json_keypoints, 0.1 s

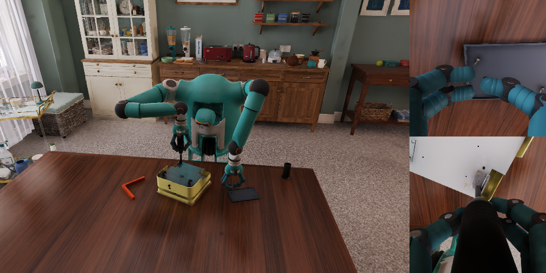R 280 -134 186, -1 -2 -100, 8 -100 2, 21, tips 0 -19 146, 12 22 146, -12 17 146. L 414 155 48, 0 0 -100, -21 98 0, 5, tips 0 11 129, 12 -11 131, -12 -11 131. Base. Camera 1551 108 922, -89 -8 -46, -9 100 1
{"right": {"points": [280.9, -130.9, 306.3, 278.5, -113.4, 185.8, 281.9, -154.5, 186.8], "thumb": [0.0, -19.3, 145.5], "index": [11.5, 21.6, 146.2], "middle": [-11.5, 16.6, 146.5]}, "left": {"points": [414.0, 154.8, 167.6, 411.3, 166.7, 47.5, 416.7, 142.5, 47.6], "thumb": [0.0, 11.3, 129.4], "index": [11.5, -10.6, 130.8], "middle": [-11.5, -10.6, 131.1]}, "base": [0.0, 0.0, 0.000]}

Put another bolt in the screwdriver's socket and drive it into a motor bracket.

{"right": {"points": [280.5, -131.4, 302.2, 277.9, -121.3, 181.9, 280.1, -147.7, 182.6], "thumb": [0.0, 10.7, 129.6], "index": [11.5, -7.7, 131.4], "middle": [-11.5, -3.3, 137.5]}, "left": {"points": [414.4, 154.7, 167.6, 411.7, 166.7, 47.6, 417.0, 142.4, 47.7], "thumb": [0.0, 11.4, 129.4], "index": [11.5, -10.7, 130.7], "middle": [-11.5, -9.9, 131.2]}, "base": [-0.1, 0.1, 0.000]}
